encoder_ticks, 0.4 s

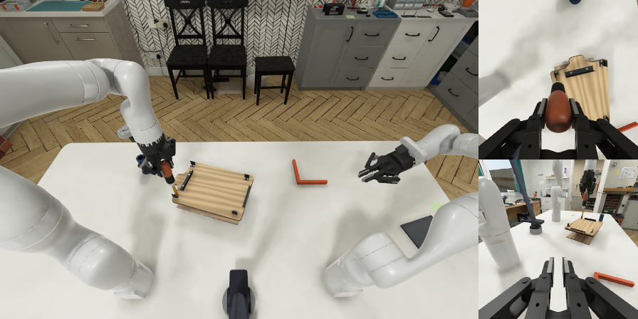R joints -70 67 -46 82 -8 103 132, 345 -446 968, -31 92 -23, 95 32 0, 13. L joints 28 0 10 114 -2 65 -76, 338 234 1029, 0 -3 -100, 86 -51 2, 34. Camera -84 -1 1581, 63 -1 -77, -1 -100 0
1250,2806,1522,2986,1956,3224,3552,13,2363,2051,2166,3345,2031,2789,1187,34

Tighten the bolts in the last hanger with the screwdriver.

1250,2806,1522,2986,1956,3224,3552,13,2361,2052,2168,3348,2027,2786,1192,0
